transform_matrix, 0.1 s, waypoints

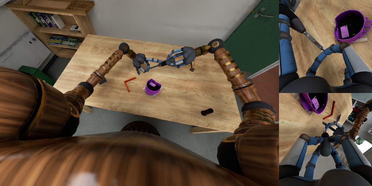R 676 -126 266, 0 80 -60, 29 58 76, 30, tips 0 -24 178, 24 0 178, 0 26 178, -26 -1 178. L 675 28 144, 0 -74 -67, -100 0 1, 0, tips 0 8 163, 136 0 166, 0 -8 163, -135 0 166. Base. Camera 98 10 830, 42 8 -90, 18 -98 0
right matrix: -0.958 0.287 -0.002 0.676 0.171 0.577 0.799 -0.126 0.230 0.765 -0.602 0.266; gripper: 0.030; thumb: 0.000 -0.024 0.178; index: 0.024 0.000 0.178; middle: 0.000 0.026 0.178; ring: -0.026 -0.001 0.178
left matrix: 0.008 -1.000 -0.001 0.675 -0.668 -0.004 -0.745 0.028 0.744 0.006 -0.668 0.144; gripper: 0.000; thumb: 0.000 0.008 0.163; index: 0.136 0.000 0.166; middle: 0.000 -0.008 0.163; ring: -0.135 0.000 0.166
base: 0.000 0.000 0.000

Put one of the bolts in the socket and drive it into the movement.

right matrix: -0.957 0.291 -0.001 0.676 0.172 0.571 0.803 -0.126 0.234 0.768 -0.596 0.267; gripper: 0.015; thumb: -0.001 -0.002 0.165; index: -0.004 -0.001 0.162; middle: -0.001 -0.004 0.159; ring: 0.004 -0.003 0.160
left matrix: 0.007 -1.000 -0.003 0.675 -0.669 -0.003 -0.743 0.038 0.743 0.008 -0.669 0.136; thumb: 0.000 0.008 0.161; middle: 0.000 -0.006 0.161; ring: -0.134 0.000 0.167
